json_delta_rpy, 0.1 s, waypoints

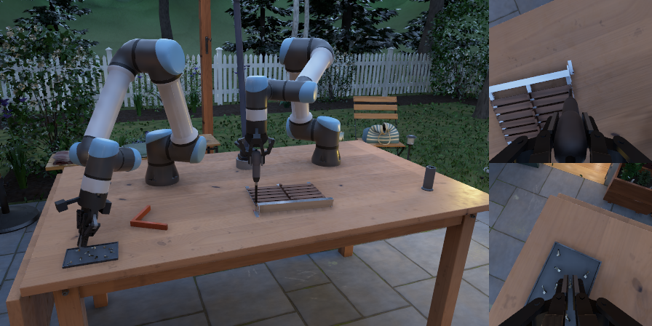R 597 -709 53, 14 -31 -94, -92 -38 -1, 6. L 438 -112 190, 1 1 -100, -34 -94 -2, 34. Camera 1639 -570 612, -90 31 -32, 32 95 1

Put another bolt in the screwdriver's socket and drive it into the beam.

{"right": {"position": {"x": 0.2, "y": 0.1, "z": 0.1}, "grip": 0.09}, "left": {"position": {"x": 1.6, "y": 2.6, "z": 0.0}, "rotation": {"roll": -0.2, "pitch": 0.0, "yaw": 0.7}, "grip": 0.29}}
